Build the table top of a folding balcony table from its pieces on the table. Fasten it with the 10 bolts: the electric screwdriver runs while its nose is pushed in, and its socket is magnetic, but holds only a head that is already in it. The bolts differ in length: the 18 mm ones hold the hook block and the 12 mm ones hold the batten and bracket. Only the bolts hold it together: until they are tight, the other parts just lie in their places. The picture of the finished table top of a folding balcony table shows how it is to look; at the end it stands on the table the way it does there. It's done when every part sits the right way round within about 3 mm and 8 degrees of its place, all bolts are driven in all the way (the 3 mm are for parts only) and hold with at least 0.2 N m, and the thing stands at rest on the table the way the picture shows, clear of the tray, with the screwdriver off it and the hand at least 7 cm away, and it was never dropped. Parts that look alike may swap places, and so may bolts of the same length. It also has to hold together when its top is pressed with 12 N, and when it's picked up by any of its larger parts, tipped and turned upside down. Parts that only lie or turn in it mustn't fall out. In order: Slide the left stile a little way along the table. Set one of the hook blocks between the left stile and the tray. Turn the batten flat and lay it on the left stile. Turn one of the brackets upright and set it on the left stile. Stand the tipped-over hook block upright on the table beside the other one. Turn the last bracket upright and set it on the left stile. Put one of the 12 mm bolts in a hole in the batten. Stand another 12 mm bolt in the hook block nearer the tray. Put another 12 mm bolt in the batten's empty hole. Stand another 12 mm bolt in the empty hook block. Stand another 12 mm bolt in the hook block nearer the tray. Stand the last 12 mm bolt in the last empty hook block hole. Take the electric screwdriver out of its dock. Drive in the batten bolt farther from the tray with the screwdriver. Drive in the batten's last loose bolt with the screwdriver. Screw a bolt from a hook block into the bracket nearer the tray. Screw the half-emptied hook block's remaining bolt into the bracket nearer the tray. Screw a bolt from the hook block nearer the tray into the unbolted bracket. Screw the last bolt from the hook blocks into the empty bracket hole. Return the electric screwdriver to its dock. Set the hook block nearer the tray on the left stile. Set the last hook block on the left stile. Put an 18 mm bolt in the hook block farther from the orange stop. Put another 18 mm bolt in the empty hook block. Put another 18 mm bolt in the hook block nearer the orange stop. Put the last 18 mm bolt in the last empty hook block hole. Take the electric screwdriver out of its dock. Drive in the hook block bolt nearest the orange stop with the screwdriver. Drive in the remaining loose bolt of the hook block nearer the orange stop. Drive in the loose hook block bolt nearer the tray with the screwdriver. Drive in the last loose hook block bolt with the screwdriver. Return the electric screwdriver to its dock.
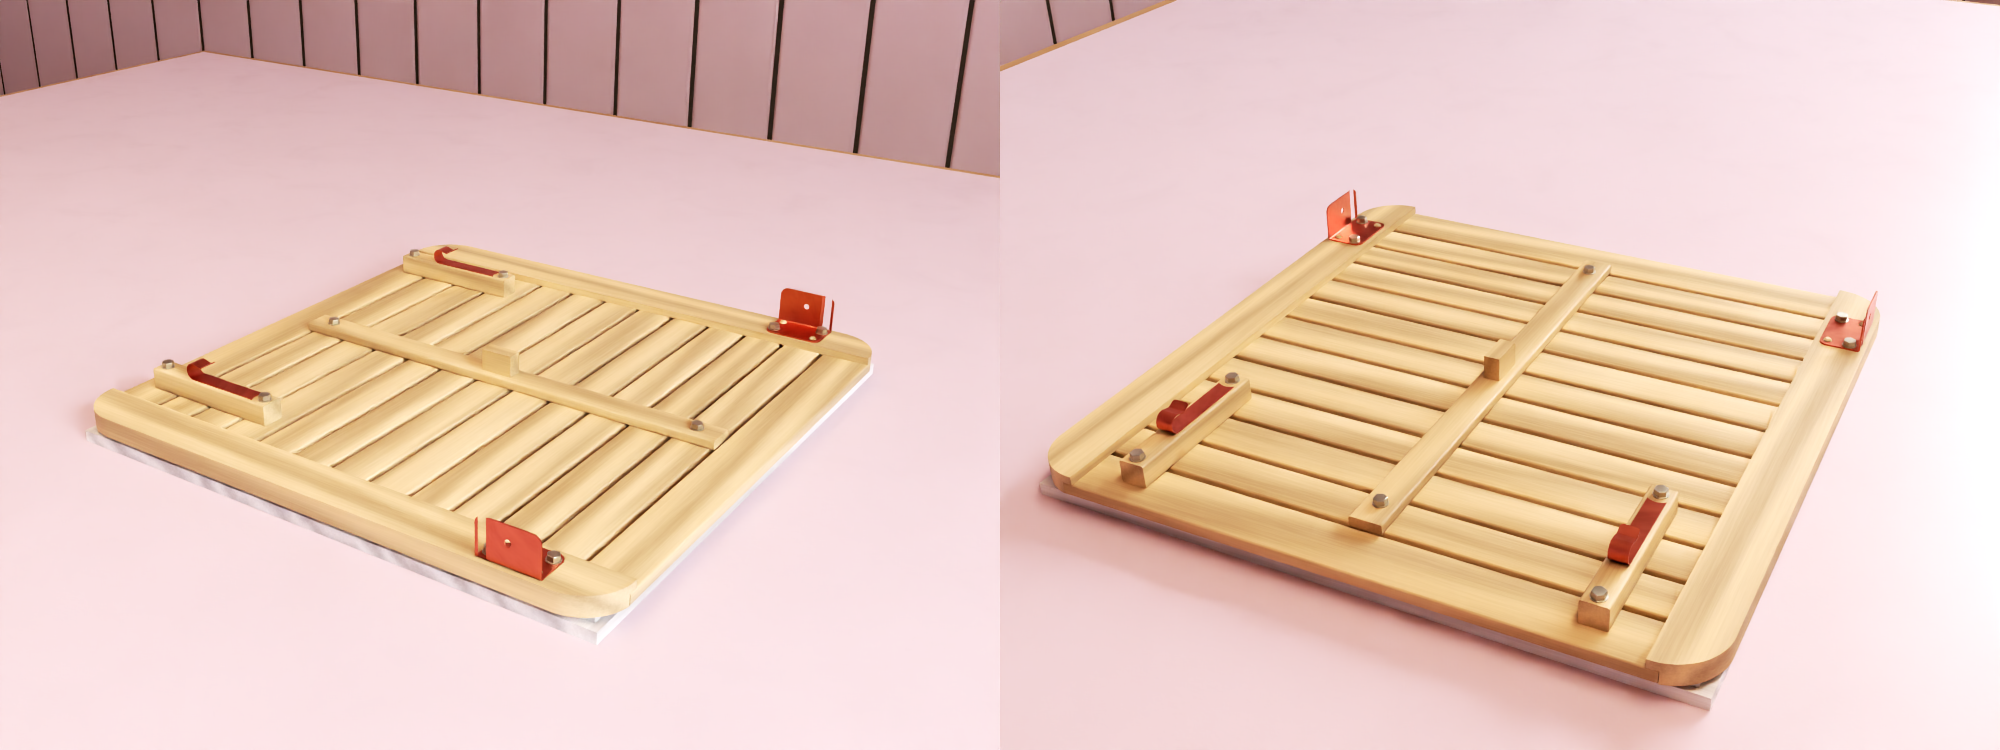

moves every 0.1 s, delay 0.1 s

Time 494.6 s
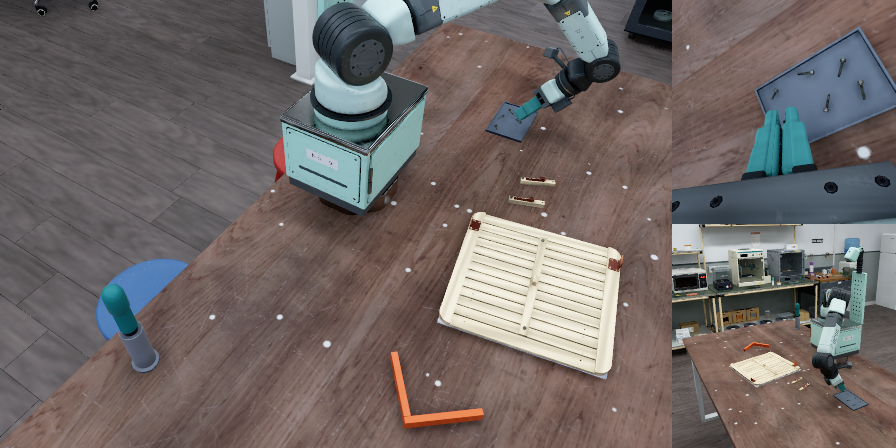C546 R618709545446582522571530563006e589606527

R508497467473517497500
R508498467474518496500
R508498467474518495500e491503517
R508499468474517494500
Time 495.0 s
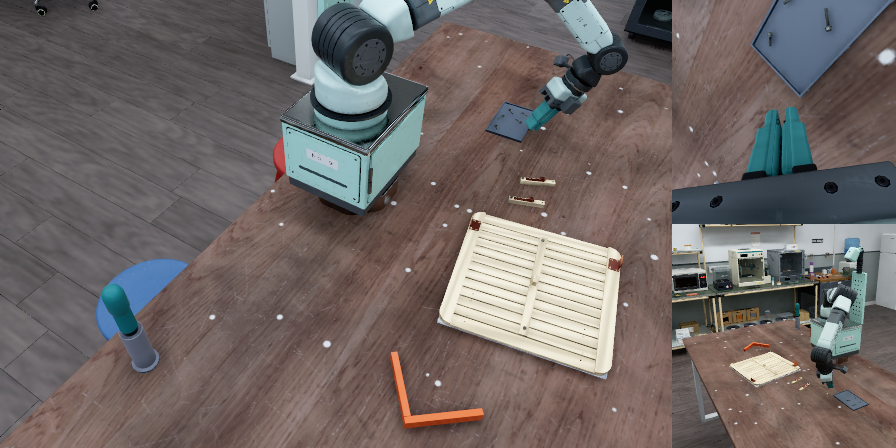C546 R622707531452588501585546527006e586605532

R508501468475517492500
R508502468476518491500
R508502467476518490500
R508503468477517489500
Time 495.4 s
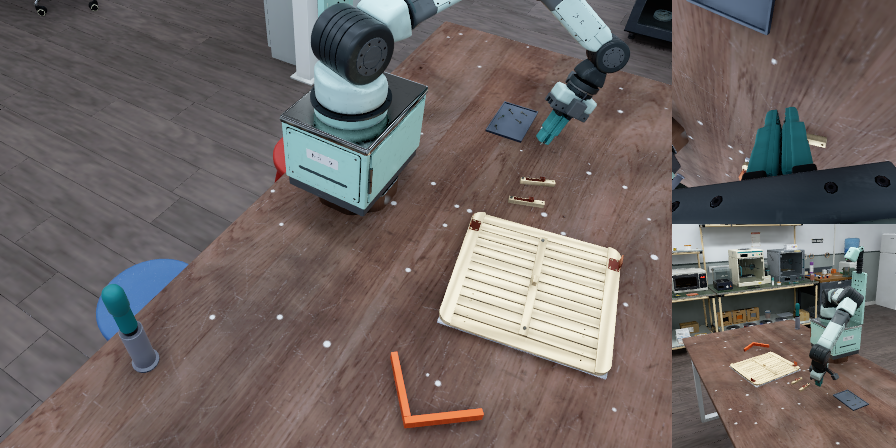C546 R625707517459589479591539486006e583608539

R507505469478516488500
R507507471479515488500
R506510474482514488500
R505513479485511490500
